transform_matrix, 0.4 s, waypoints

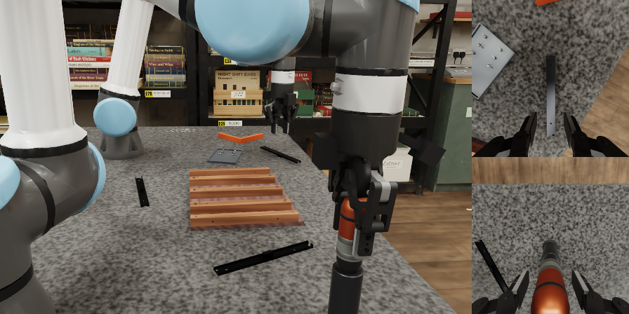R 521 -444 159, -1 -1 -100, 0 -100 1, 63. L 603 365 104, 0 -1 -100, 90 44 0, 41. Camera 337 -841 379, 9 95 -30, 100 -9 1
right matrix: 1.000 -0.002 -0.006 0.521 -0.002 -1.000 -0.008 -0.444 -0.006 0.008 -1.000 0.159; gripper: 0.063
left matrix: -0.438 0.899 0.000 0.603 0.899 0.438 -0.007 0.365 -0.006 -0.003 -1.000 0.104; gripper: 0.041

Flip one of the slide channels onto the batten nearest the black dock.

left matrix: -0.438 0.899 -0.002 0.627 0.899 0.438 -0.008 0.318 -0.007 -0.006 -1.000 0.050
